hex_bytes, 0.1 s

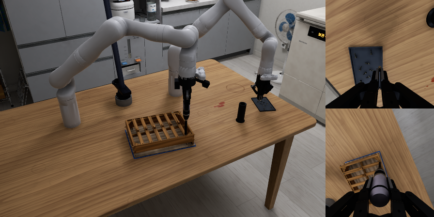R 97 706 1121, 1 100 0, -3 0 -100, 31. L 550 882 1471, -1 100 -1, -100 -1 -7, 2. Camera 955, -1 55 84, 100 1 0

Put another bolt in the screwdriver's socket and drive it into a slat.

8017FF800800800800BFF83F8817947D5817860FFF
